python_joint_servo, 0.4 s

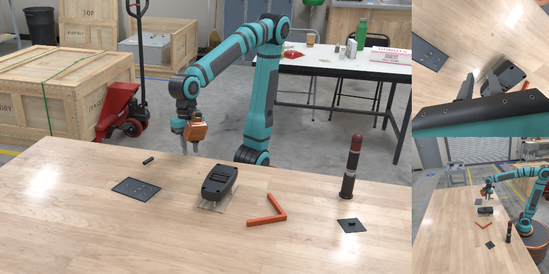R joints 25 -13 120 10 70 -71, 495 -163 136, 12 13 -98, -67 74 1, 30. Camera 1648 191 787, -87 -23 -44, -26 97 1
arm.servo_j([0.439, -0.231, 2.088, 0.178, 1.227, -1.234])
arm.gripper.move(0.030)

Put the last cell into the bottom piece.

arm.servo_j([0.572, -0.216, 2.079, 0.102, 1.211, -0.987])
